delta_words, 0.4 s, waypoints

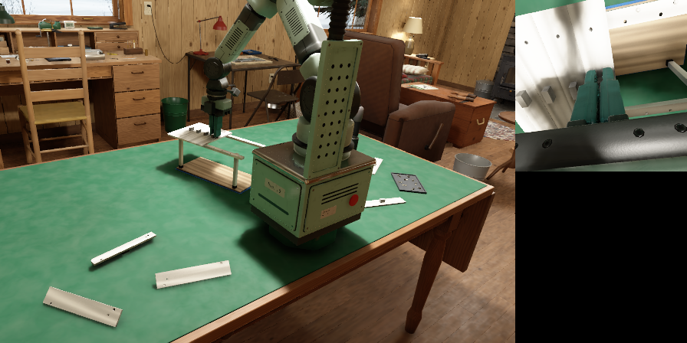R -109 480 1320, 0 100 0, 84 0 -54, 7. Camera 1392, 3 42 90, 100 -8 0

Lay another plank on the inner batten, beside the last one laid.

R down 4 away 1 tipaway 0 open 12
